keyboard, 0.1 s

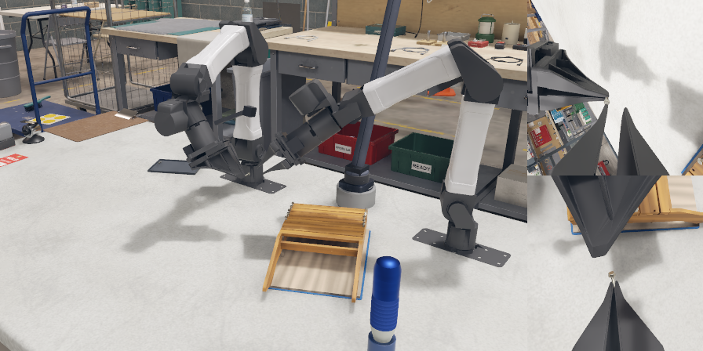R -59 477 1169, 44 84 -32, -16 -27 -95, 1. L -9 466 1170, -82 58 -4, 56 77 -32, 16. Camera 618, -1 38 92, 100 2 0

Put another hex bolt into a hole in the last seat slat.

R> x1 L> a1
